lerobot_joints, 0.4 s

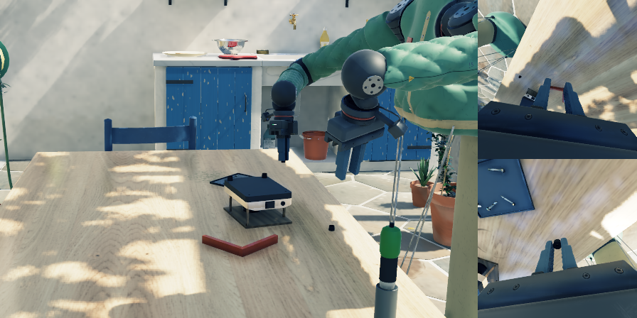R joints 49 54 -75 132 62 -80 115, 513 -150 76, 1 18 -98, -66 -73 -14, 15. L joints 53 96 -62 96 113 -80 -63, 567 739 263, 1 -35 -94, 87 46 -17, 26. Torso joints 727. Camera 952 1983 593, -13 -96 -24, -99 13 2
{"right_j1.pos": 49.0, "right_j2.pos": 54.4, "right_j3.pos": -75.4, "right_j4.pos": 131.6, "right_j5.pos": 62.0, "right_j6.pos": -80.3, "right_j7.pos": 115.4, "right_grip.pos": 14, "left_j1.pos": 52.8, "left_j2.pos": 95.5, "left_j3.pos": -61.8, "left_j4.pos": 96.3, "left_j5.pos": 113.3, "left_j6.pos": -80.1, "left_j7.pos": -63.0, "left_grip.pos": 23, "t1.pos": 726.6}

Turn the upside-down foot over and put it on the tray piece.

{"right_j1.pos": 49.5, "right_j2.pos": 52.9, "right_j3.pos": -71.6, "right_j4.pos": 129.8, "right_j5.pos": 69.4, "right_j6.pos": -69.7, "right_j7.pos": 105.8, "right_grip.pos": 11, "left_j1.pos": 52.6, "left_j2.pos": 93.3, "left_j3.pos": -61.5, "left_j4.pos": 100.7, "left_j5.pos": 123.6, "left_j6.pos": -77.2, "left_j7.pos": -66.0, "left_grip.pos": 23, "t1.pos": 725.5}
